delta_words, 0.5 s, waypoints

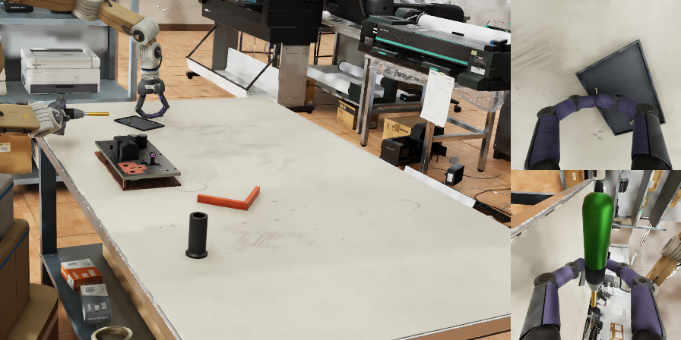R -529 605 2126, -4 16 99, -4 -99 16, 27, tips 0 -22 146, 0 21 146. L -294 680 2401, 9 99 5, -90 10 -42, 0, tips 0 7 127, 0 -5 126. Base. Camera 1457, 3 33 94, 100 -8 0

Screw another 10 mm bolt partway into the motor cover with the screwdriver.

R up 1 close 15t500528488i500461479 L down 13 cw 1 open 6t500505503i500494505
